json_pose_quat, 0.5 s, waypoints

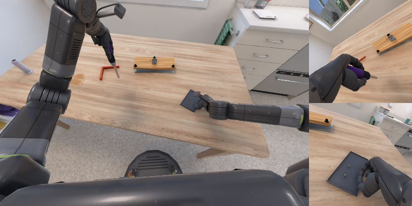R 424 -285 8, 20 24 -95, 79 -61 1, 0, tips 18 38 106, 19 51 108, 7 44 66, -10 42 59, -21 41 53. L 563 171 276, -4 3 -100, -99 -12 4, 23, tips 15 -26 124, 23 -64 125, 6 -64 125, -10 -43 56, -22 -42 51. Base. Head -3 53. Camera 108 -5 557, 53 -3 -85, -6 -100 0
{"right": {"position": [0.424, -0.285, 0.008], "rotation": [0.064, -0.886, -0.436, -0.144], "gripper": 0.000, "thumb": [0.018, 0.038, 0.106], "index": [0.019, 0.051, 0.108], "middle": [0.007, 0.044, 0.066], "ring": [-0.010, 0.042, 0.059], "little": [-0.021, 0.041, 0.053]}, "left": {"position": [0.563, 0.171, 0.276], "rotation": [0.002, 0.747, -0.664, -0.028], "gripper": 0.023, "thumb": [0.015, -0.026, 0.124], "index": [0.023, -0.064, 0.125], "middle": [0.006, -0.064, 0.125], "ring": [-0.010, -0.043, 0.056], "little": [-0.022, -0.042, 0.051]}, "base": [0.000, 0.000, 0.000], "head": [-0.059, 0.922]}

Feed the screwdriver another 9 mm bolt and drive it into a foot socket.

{"right": {"position": [0.424, -0.285, 0.000], "thumb": [0.018, 0.039, 0.106], "index": [0.019, 0.050, 0.108], "middle": [0.007, 0.045, 0.066], "ring": [-0.010, 0.041, 0.059]}, "left": {"position": [0.563, 0.171, 0.277], "gripper": 0.008, "thumb": [0.016, -0.049, 0.116], "index": [0.022, -0.053, 0.122], "middle": [0.006, -0.053, 0.120]}}
